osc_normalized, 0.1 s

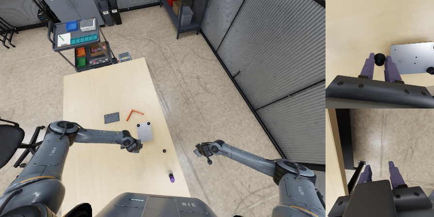R 240 -280 104, 0 0 -100, 64 -77 0, 44. L 236 200 116, 0 -1 -100, 100 0 0, 27. Base. Camera 216 4 1056, 36 2 -93, 7 -100 0

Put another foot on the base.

[0.000, 0.000, 0.000, 0.000, 0.000, 0.000, 0.05, 0.000, 0.000, 0.000, 0.000, 0.000, 0.000, 1.00, -0.026, 0.060, -0.094]
